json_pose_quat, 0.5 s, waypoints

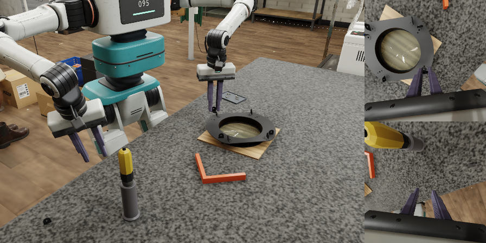R 424 -419 889, -13 27 -95, -48 -86 -18, 38. L 427 85 850, -1 1 -100, -60 -80 -1, 17. Base. Camera 1106 -764 1400, -61 62 -49, 71 71 0
{"right": {"position": [0.424, -0.419, 0.889], "rotation": [0.119, -0.959, 0.236, 0.099], "gripper": 0.038}, "left": {"position": [0.427, 0.085, 0.850], "rotation": [0.005, -0.948, 0.317, 0.007], "gripper": 0.017}, "base": [0.000, 0.000, 0.000]}

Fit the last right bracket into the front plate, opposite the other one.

{"right": {"position": [0.428, -0.583, 0.822], "rotation": [0.001, -0.995, 0.095, 0.004]}, "left": {"gripper": 0.015}}
